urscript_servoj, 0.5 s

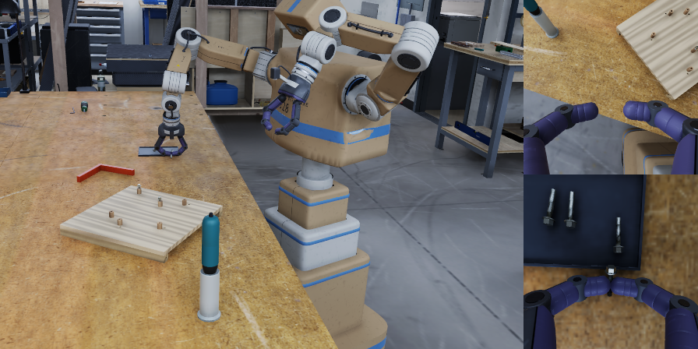R joints 113 36 -133 103 -75 8 -5, 360 -394 765, -12 -28 -95, -92 39 0, 0, tips 0 -8 130, 0 7 130. L joints 157 49 -116 120 -78 16 -111, 428 322 1057, 53 0 -85, 0 -100 0, 23, tips 0 20 130, 0 -19 131. Torso joints 381. Base. Camera 1189 1385 1440, -53 -77 -35, -83 55 5
servoj([1.9806, 0.6271, -2.3141, 1.8058, -1.3016, 0.1327, -0.0930]) # right
rq_move(255) # right
set_thumb([0.000, -0.008, 0.130]) # right
set_index([0.000, 0.007, 0.130]) # right
servoj([2.7320, 0.8492, -2.0256, 2.1024, -1.3626, 0.2768, -1.9377]) # left
rq_move(209) # left
set_thumb([0.000, 0.020, 0.130]) # left
set_index([0.000, -0.019, 0.131]) # left
set_torso([0.381])
set_base([0.000, 0.000, 0.0000])

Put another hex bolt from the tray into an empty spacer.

rq_move(234) # right
set_thumb([0.000, -0.014, 0.130]) # right
set_index([0.000, 0.013, 0.131]) # right
